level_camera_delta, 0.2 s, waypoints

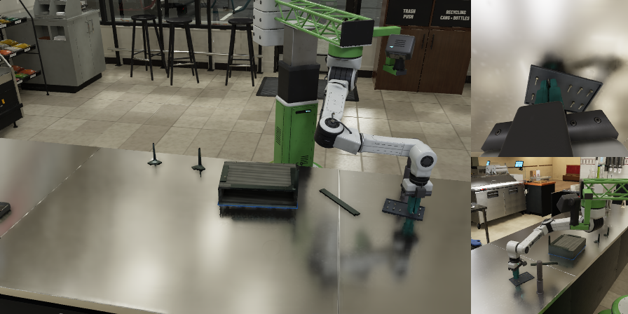R 669 941 1408, 0 100 0, -100 0 1, 6. Base. Camera 965, 0 45 89, 100 1 0

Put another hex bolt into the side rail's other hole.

R500500500500469500494 B500501500
